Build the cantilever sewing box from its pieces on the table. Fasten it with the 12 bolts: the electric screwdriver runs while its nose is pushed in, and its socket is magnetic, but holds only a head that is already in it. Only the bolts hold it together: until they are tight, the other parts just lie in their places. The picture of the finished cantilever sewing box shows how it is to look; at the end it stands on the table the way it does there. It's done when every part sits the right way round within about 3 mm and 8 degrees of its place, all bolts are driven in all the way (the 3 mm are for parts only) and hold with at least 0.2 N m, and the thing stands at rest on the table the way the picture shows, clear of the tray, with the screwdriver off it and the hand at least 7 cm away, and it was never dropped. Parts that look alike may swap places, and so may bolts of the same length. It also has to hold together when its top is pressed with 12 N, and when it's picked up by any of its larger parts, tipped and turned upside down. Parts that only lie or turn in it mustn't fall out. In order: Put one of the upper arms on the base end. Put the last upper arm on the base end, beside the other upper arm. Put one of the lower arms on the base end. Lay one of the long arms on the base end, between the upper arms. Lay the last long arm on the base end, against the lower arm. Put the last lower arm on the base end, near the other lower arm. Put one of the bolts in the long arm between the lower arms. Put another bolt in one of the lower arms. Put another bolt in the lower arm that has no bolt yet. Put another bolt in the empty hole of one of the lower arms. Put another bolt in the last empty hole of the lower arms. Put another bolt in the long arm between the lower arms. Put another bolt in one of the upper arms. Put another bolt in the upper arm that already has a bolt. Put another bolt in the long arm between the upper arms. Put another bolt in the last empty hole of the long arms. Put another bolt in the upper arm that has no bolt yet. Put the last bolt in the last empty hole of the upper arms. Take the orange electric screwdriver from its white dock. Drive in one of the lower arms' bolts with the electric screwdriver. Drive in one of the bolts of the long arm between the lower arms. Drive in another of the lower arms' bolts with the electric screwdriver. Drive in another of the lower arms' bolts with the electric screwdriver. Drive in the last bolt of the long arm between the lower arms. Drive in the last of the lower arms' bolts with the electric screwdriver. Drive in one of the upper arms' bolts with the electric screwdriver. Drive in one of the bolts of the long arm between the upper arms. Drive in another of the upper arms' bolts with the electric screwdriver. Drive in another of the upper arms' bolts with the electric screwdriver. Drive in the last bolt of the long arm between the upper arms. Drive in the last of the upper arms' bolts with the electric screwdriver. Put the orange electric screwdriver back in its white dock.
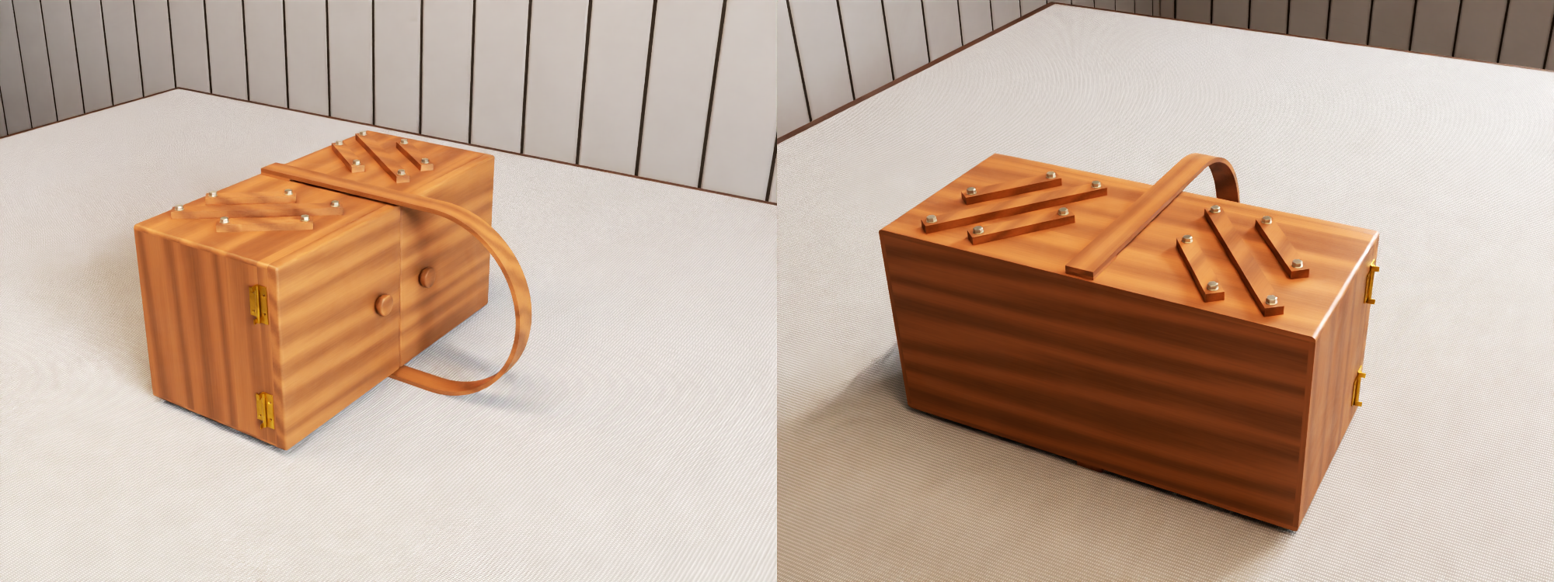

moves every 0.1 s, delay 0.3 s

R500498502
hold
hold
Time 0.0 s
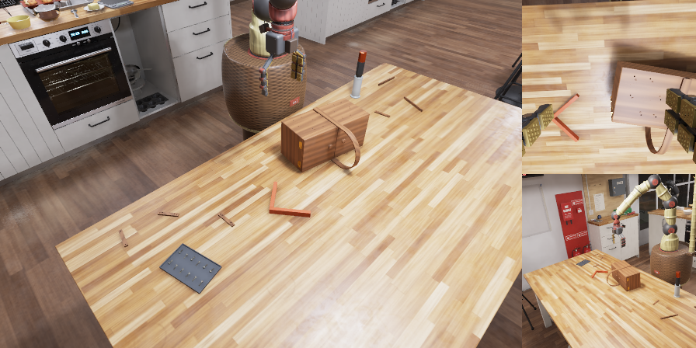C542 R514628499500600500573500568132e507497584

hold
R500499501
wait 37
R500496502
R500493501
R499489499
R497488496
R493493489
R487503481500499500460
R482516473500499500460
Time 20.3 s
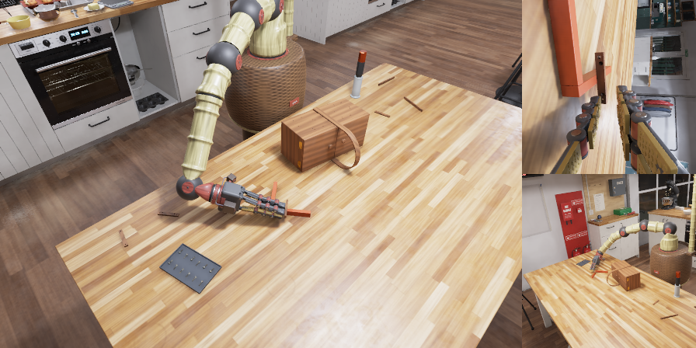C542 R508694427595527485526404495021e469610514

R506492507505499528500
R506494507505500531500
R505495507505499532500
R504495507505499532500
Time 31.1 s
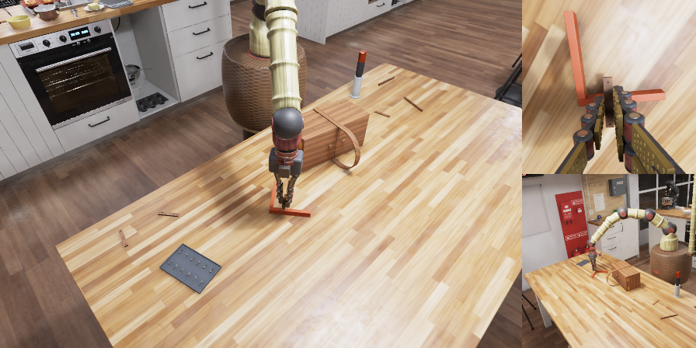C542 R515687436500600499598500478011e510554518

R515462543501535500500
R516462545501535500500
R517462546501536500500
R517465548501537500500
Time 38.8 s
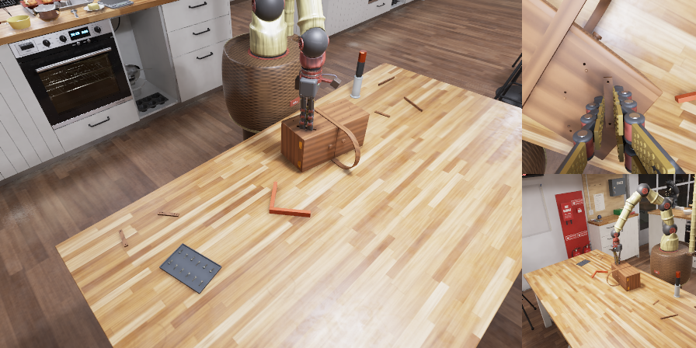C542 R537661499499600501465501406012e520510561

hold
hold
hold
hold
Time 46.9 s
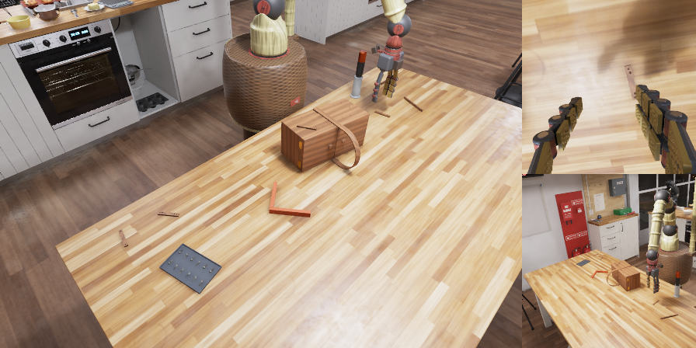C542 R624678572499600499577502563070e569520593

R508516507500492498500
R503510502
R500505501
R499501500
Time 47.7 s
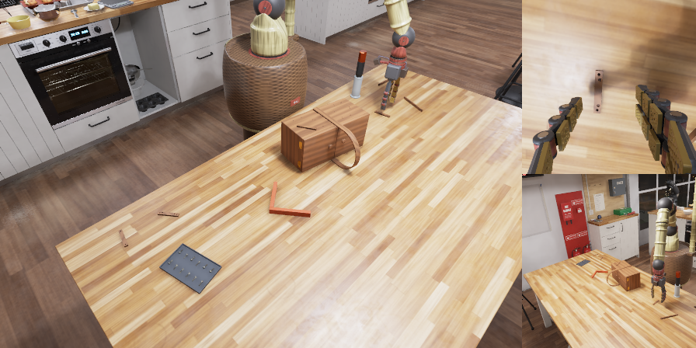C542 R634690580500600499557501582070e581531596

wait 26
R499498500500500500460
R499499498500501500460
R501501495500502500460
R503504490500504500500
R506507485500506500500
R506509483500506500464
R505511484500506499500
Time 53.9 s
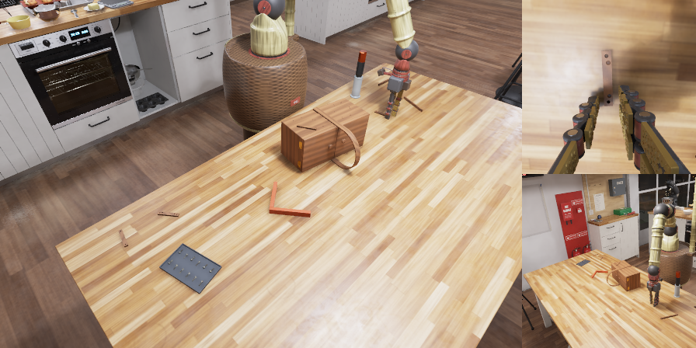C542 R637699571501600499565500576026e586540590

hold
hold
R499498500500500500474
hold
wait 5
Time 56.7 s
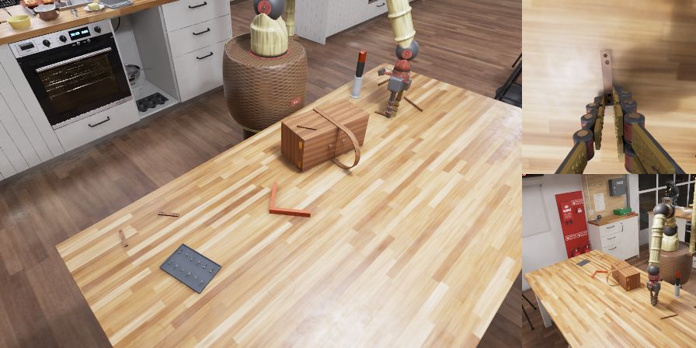C542 R637699571500600499565500576011e586540590

R486471484500503499500
R478468476500505498500
R471468470500506498500
R467469467500507497500
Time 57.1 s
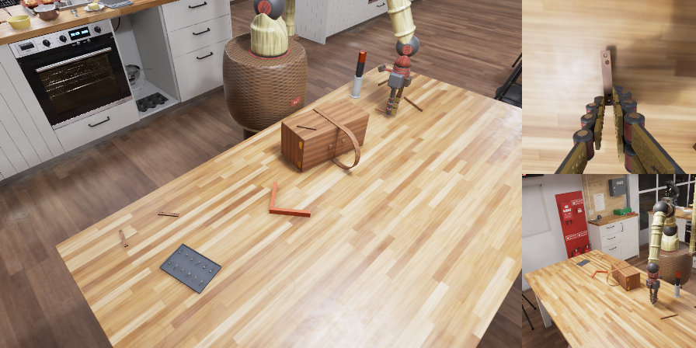C542 R635692569501600499567500575011e580533589

R467470467499507497500
R466470465499507496500
R466470462499507495500
R466469460500508495500
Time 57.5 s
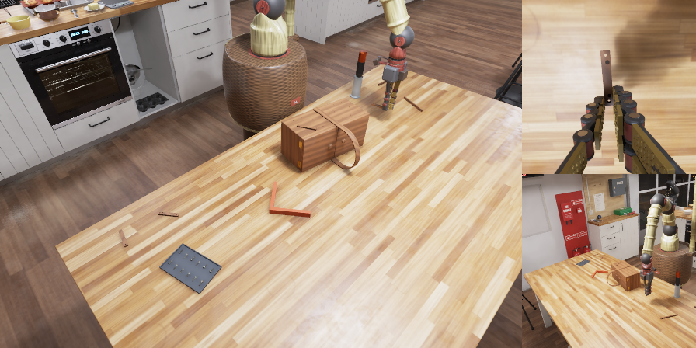C542 R625681558505600499572497569011e570525585

R468469461500508495500
R468468463500507494500
R466467464500507494500
R465468463500507493500
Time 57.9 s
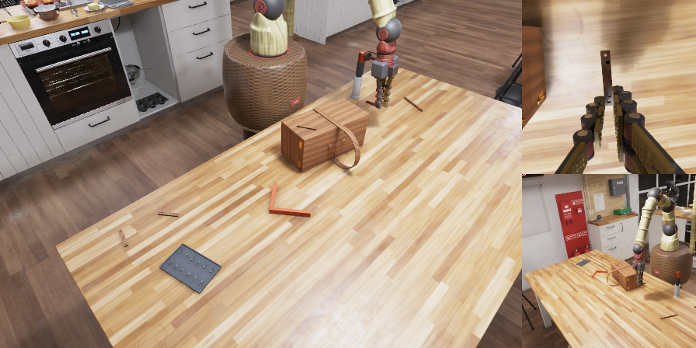C542 R610668542513599498579491560011e551513580

R465472463500508492500
R465478462500508492500
R465482460500508491500
R464488459501508490500
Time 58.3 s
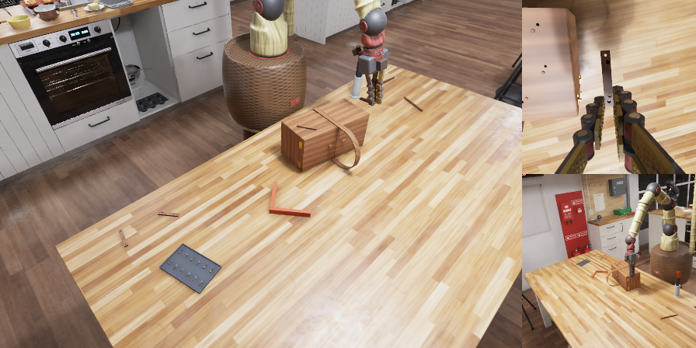C542 R599657528522598497583483553011e540508580

R461494460501508490500
R461498459501508489500
R462499458501508489500
R462500458502508488500
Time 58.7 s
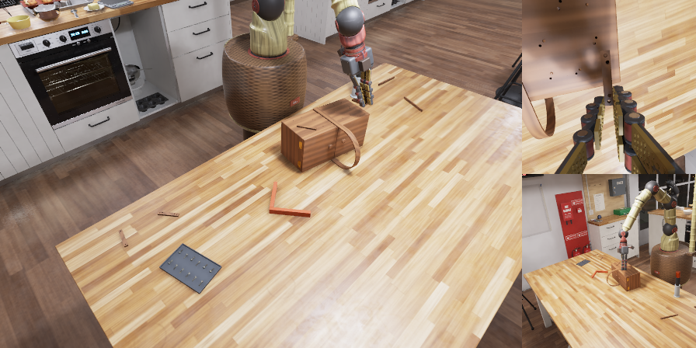C542 R585650513534594495585471544011e527507577

R462500458502508488500
R463501458502508487500
R464503459502507487500
R464506459502507487500
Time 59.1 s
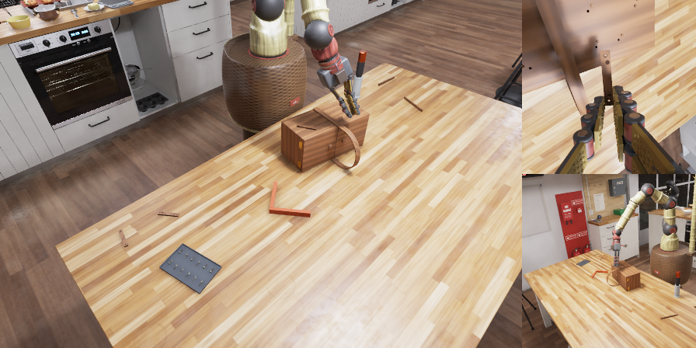C542 R570650495548587493584456533011e518512568

R465509459502507487500
R465514461502507487500
R466519464503506487500
R467524465503506487500
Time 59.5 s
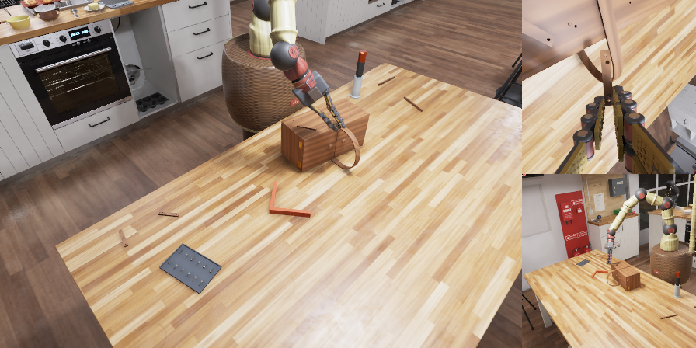C542 R555651478563577491577440523011e508521555

R468527465503506487500
R469528465503505487500
R469528465503505486500
R470528464503505486500
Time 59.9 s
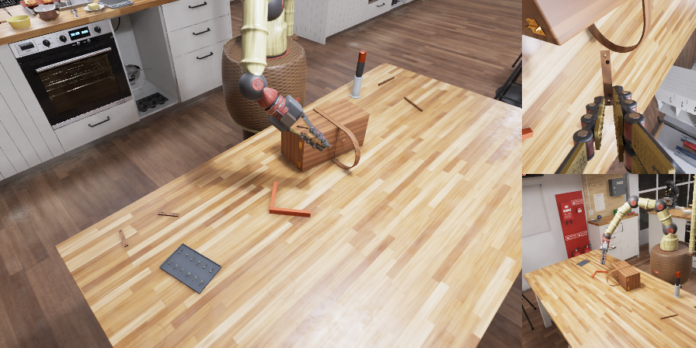C542 R540661460576564489564425513011e494542536

R470528465503505486500
R471527466503504486500
R470527468504504486500e476581483
R472526471504504487500e480584490
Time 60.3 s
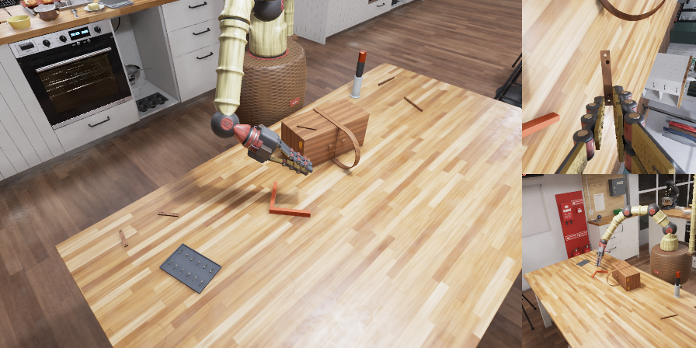C542 R528672447586550488551414506011e485560526

R476527476503504489500
R483522481502503491500e490572497
R489518488501502494500
R496516495501501497500
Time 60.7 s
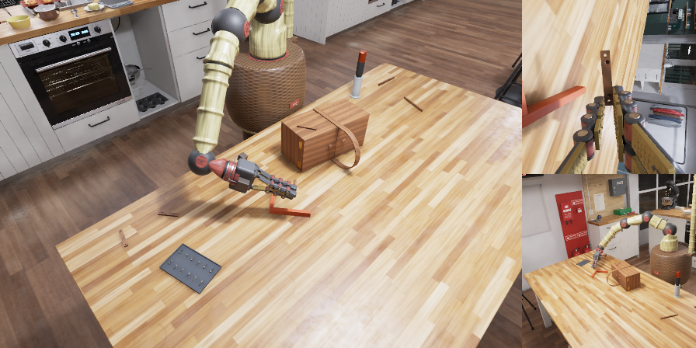C542 R516684433593535487535406499011e475591518

R500507497
R501504499
hold
hold
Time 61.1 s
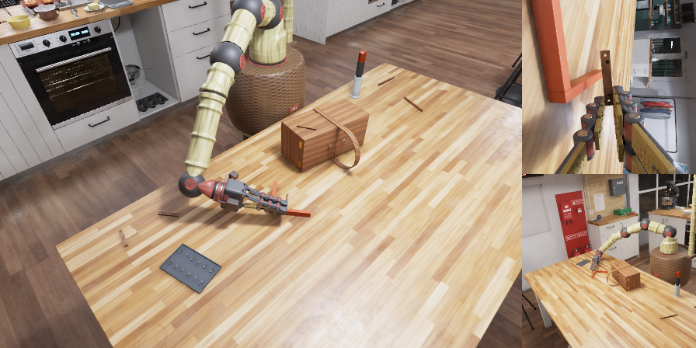C542 R510693427596526486525403496011e471613517

hold
hold
hold
hold
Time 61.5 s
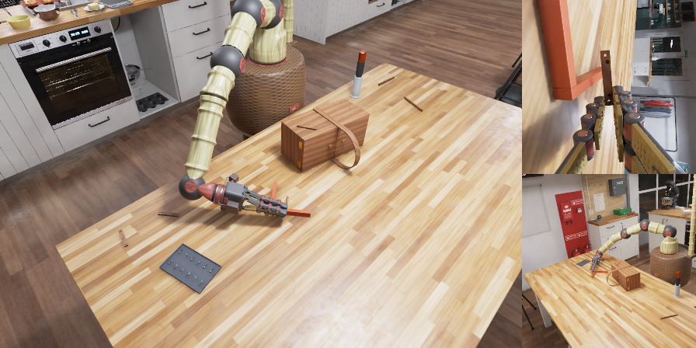C542 R511694426595526485526403495011e471614517

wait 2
R501499501
R502501500
R503503500
R502503501
R500502502
hold
R500500502
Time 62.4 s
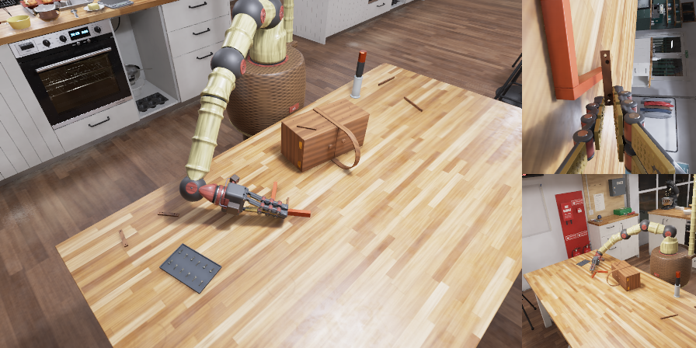C542 R511695426595526486526403495011e472616517

R500500501
R501500501
R500500501
R500499501
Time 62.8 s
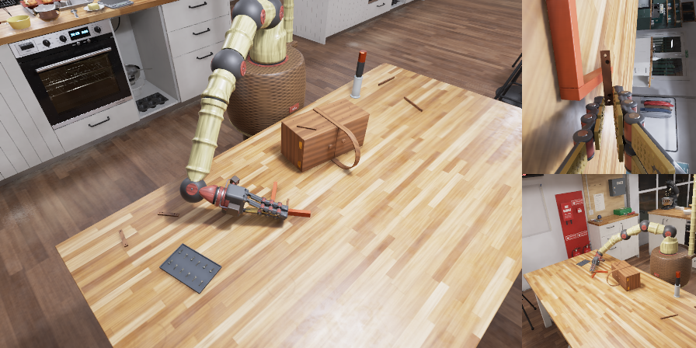C542 R511697426595526485526403495011e472617517

R500500502
R500497502
hold
hold
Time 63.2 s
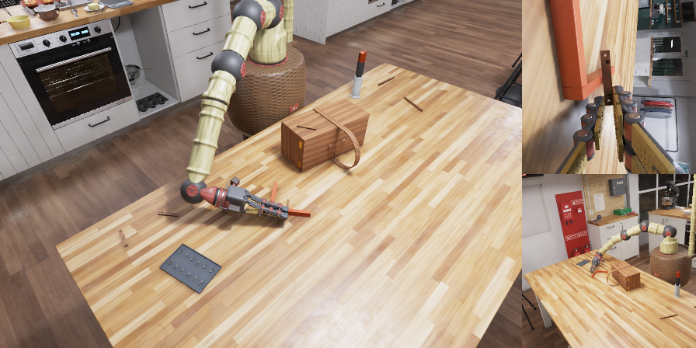C542 R511697426596526485525403495011e472618517

hold
hold
hold
R500498501500500500514
R500498501500500500510
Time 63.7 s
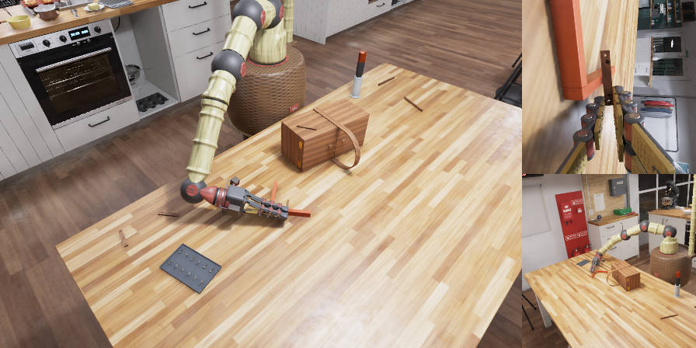C542 R511697426595526485526403495011e472617517

hold
hold
hold
R498497502
R496495503
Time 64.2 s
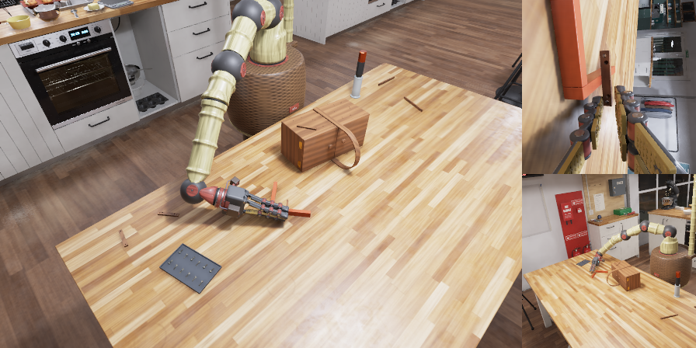C542 R511698426595526486526403495025e472618517

R493491503
R492485503
R493481503500500503500
R497479504501500507510
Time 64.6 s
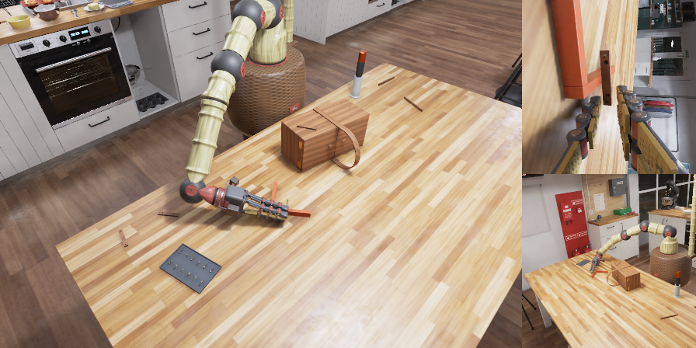C542 R510697426595526485526403495021e471617517

R501480504502500514500
R505485505503500521500
R507490506504499527500
R508494507505499531500
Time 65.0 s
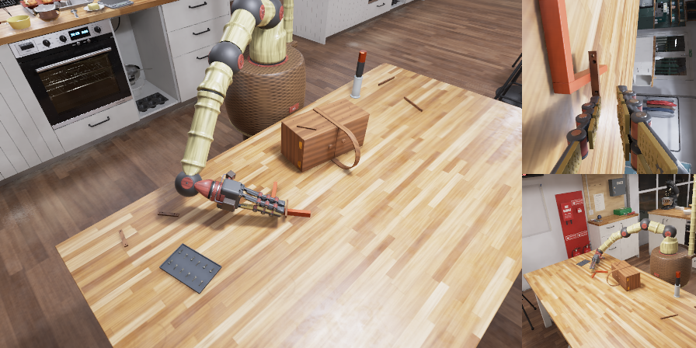C542 R508691426594530485530405495021e470609518

R507495507505499532500
R506495508505499532500
R505495508505500532500
R505496508506500532500
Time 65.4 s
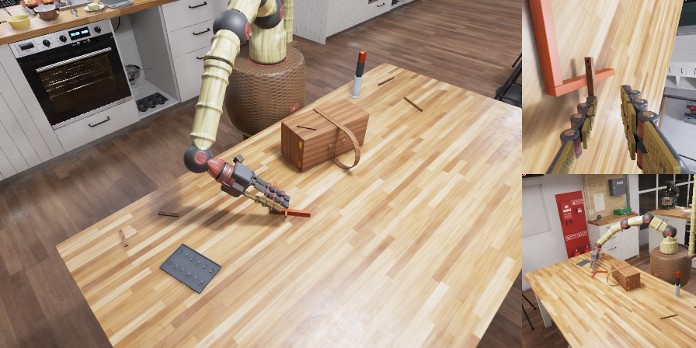C542 R510688428579560487559420490031e478585520

R505495507506500532500
R505496507505499532500
R505497505504499529500
R504500505503500524500
